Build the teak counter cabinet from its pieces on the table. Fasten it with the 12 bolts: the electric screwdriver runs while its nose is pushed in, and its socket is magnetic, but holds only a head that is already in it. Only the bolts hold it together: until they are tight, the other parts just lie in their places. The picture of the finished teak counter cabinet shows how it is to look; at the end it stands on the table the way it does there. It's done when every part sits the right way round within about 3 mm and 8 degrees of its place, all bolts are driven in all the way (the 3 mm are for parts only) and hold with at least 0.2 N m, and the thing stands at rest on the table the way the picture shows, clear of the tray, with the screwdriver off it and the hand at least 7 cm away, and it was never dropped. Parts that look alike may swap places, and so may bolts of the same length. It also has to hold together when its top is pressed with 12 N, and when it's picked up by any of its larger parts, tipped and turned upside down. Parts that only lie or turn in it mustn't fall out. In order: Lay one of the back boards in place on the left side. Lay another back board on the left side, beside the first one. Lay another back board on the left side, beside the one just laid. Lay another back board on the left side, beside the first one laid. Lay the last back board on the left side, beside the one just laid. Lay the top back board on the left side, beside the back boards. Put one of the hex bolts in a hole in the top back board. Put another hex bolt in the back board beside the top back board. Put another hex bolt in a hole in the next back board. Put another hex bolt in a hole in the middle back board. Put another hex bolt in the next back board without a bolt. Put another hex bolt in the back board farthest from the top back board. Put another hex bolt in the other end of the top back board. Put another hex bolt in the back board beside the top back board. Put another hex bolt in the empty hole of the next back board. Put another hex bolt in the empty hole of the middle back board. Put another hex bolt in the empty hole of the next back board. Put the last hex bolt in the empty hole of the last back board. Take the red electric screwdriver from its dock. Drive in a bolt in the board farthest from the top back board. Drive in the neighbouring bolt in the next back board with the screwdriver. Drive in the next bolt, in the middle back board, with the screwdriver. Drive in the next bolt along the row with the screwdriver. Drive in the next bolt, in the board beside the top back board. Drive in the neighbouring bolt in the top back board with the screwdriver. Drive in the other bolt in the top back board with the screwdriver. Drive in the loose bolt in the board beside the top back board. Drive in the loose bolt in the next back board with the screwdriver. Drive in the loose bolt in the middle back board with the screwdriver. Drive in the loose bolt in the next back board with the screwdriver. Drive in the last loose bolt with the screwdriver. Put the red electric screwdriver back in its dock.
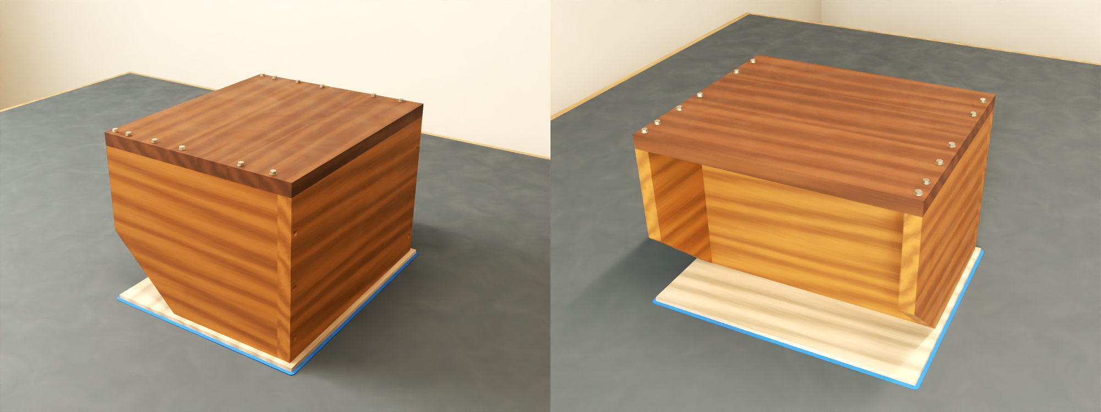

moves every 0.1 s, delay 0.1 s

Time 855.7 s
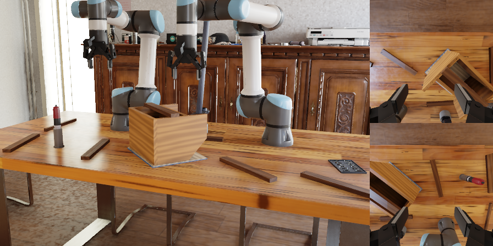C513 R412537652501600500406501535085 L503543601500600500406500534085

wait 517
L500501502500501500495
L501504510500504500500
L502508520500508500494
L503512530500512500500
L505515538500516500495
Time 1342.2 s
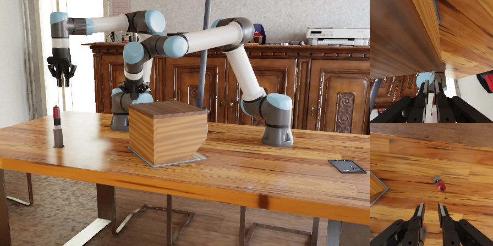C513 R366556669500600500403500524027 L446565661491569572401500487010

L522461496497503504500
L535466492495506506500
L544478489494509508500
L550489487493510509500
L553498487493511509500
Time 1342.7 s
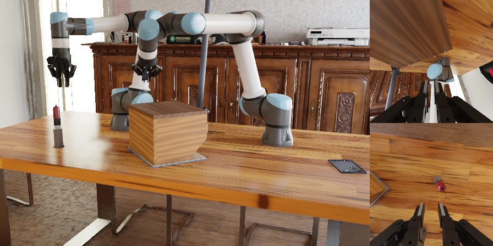C513 R366556669500600500403500524027 L463548657489573567401488498010

L552503487493511508500
L552506486492511508500
L551507486492511508500
L552507487492511508500
L551508487492511508500
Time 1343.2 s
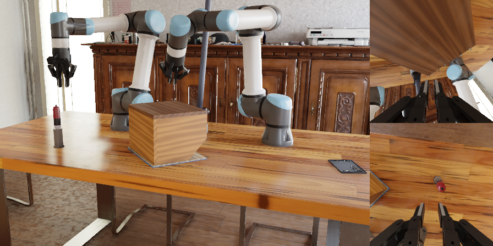C513 R366556669500600500403500524027 L491550650488580559406472519010

L551509486492511508500
L551509485492510508500
L552509485492510508500
L552511486492511508500
L552512486492511508500
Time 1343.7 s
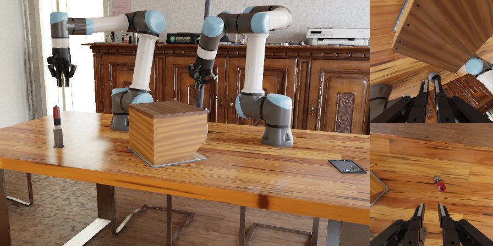C513 R366556669500600500403500524027 L518555642484585551417461540010

L553512486492510508500
L553512486491510507500
L551512487491510507500
L550512487492511507500
L549512487492511507500
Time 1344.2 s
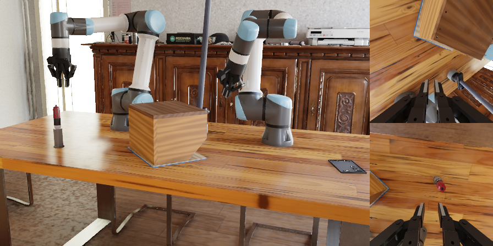C513 R366556669500600500403500524027 L547561635478589541434456561010

L549512487491510507500
L550512487491510507500
L550512488492510507500
L550512489492510507500
L551512489491511507500
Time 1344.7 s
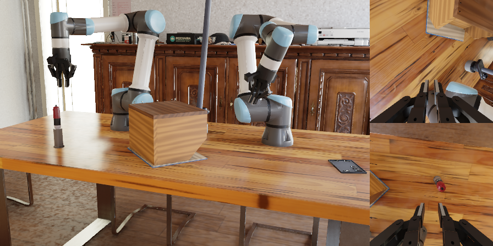C513 R366556669500600500403500524027 L574568628471590532454457578010

L550513488491510507500
L550514489491510507500
L551515490491510507500
L551514491491510507500
L552515492491510507500
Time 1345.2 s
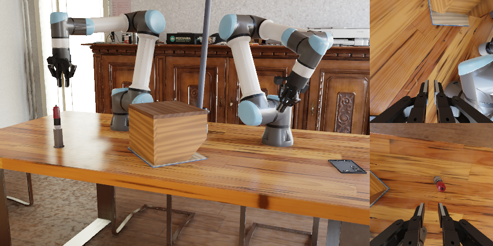C513 R366556669500600500403500524027 L601575623462589523476466591010

L552516493491510507500
L552517493491510508500
L551518492491510508500
L551519492491510507500
L551521494491510507500
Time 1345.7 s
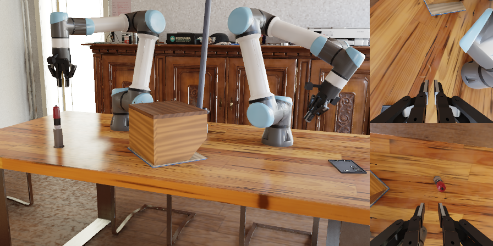C513 R366556669500600500403500524027 L629584619451586516498480598010

L549524495492509507500
L547531495492509507500
L540536496492508507500
L533542497493506506500
L524545498495504504500
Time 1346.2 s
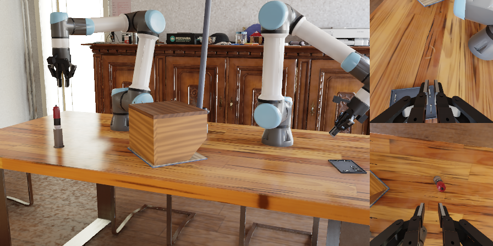C513 R366556669500600500403500524027 L653600616441580512515496599010

L513542498
L505535499499501500500
L501528499
L500519499
L500509500
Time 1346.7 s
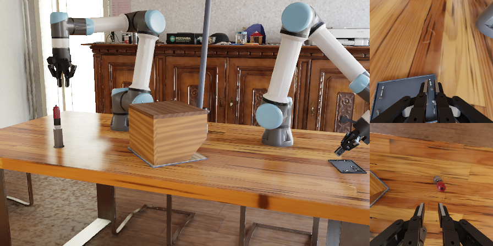C513 R366556669500600500403500524027 L658619616439578512519500598010

L500502500
hold
hold
hold
hold
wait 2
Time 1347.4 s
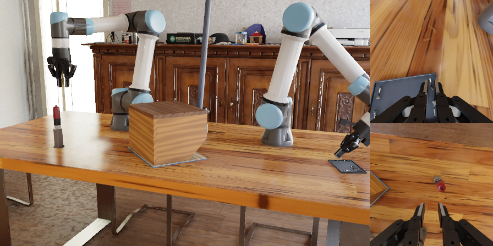C513 R366556669500600500403500524027 L658620616439579511519500598010

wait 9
L500503500
L500507500
L500507501
L500505500
L501502498
L500501496
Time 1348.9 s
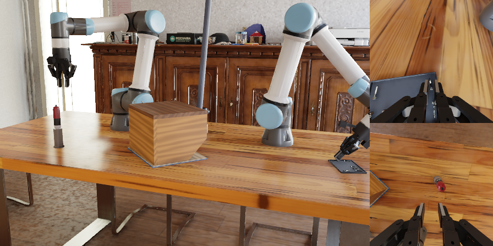C513 R366556669500600500403500524027 L658622616439579511519500598010

L500500495
L500500494
L501500494
L501500496
L500499499
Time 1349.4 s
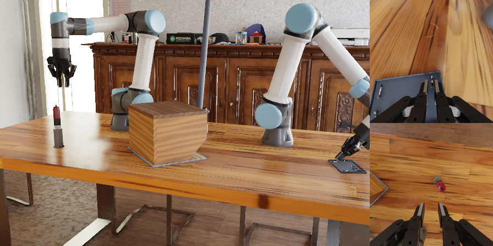C513 R366556669500600500403500524027 L658623613439579511519500598010

L499499502
hold
L500500501
hold
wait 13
L500500500500499500500
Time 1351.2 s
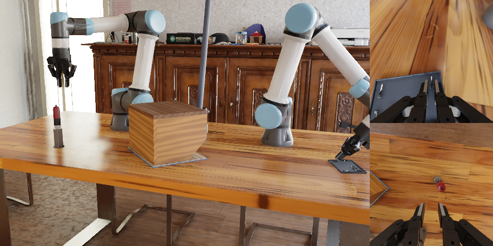C513 R366556669500600500403500524027 L658622613439579511519500598010

L498500501500497500500
L497500501500496500500
L498501501
L500502500
L500502500
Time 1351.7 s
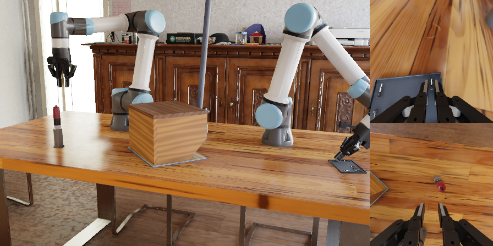C513 R366556669500600500403500524027 L657623614439579509515500599010

L500502500
L500502500
hold
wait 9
L500500500500500500490
hold
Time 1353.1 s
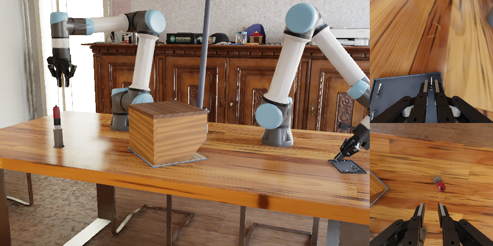C513 R366556669500600500403500524027 L658624614439579509515500599010

hold
hold
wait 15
L500496500
L500487500
L499475500500500499500
